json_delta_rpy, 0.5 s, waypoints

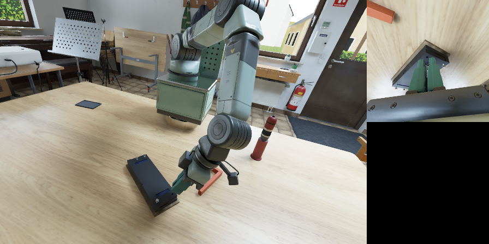R 492 165 67, 10 -41 -91, 97 24 0, 8. Camera 804 249 458, -84 -25 -49, -35 93 12

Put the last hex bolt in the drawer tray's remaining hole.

{"arm": {"position": {"x": -0.5, "y": -0.1, "z": -6.0}, "rotation": {"roll": 0.1, "pitch": -0.1, "yaw": 0.2}, "grip": 0.00}}
